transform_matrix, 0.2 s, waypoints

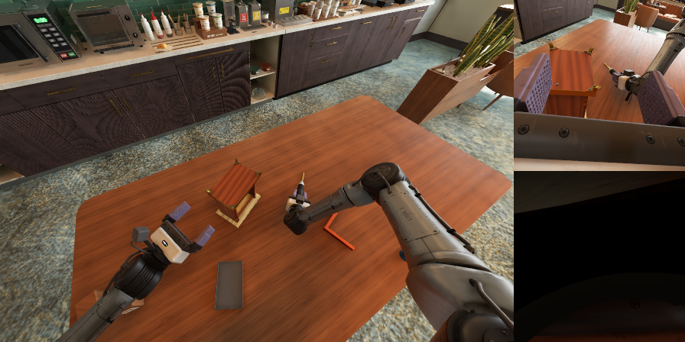R 481 -390 35, 65 -66 -37, 71 71 0, 34. L 455 36 304, 40 -91 8, -91 -41 0, 94. Base. Head -27 54. Camera 226 -34 764, 52 -27 -81, -45 -89 0
right matrix: -0.263 0.709 0.654 0.481 0.265 0.705 -0.658 -0.390 -0.928 0.000 -0.373 0.035; gripper: 0.034
left matrix: -0.034 -0.914 0.404 0.455 0.075 -0.406 -0.911 0.036 0.997 -0.001 0.082 0.304; gripper: 0.094
base: 0.000 0.000 0.000
head: -0.471 0.942

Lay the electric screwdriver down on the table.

right matrix: -0.297 0.710 0.638 0.477 0.296 0.704 -0.646 -0.387 -0.908 -0.003 -0.419 0.024; gripper: 0.000
left matrix: -0.034 -0.914 0.404 0.455 0.074 -0.406 -0.911 0.036 0.997 -0.001 0.082 0.304
head: -0.473 0.941
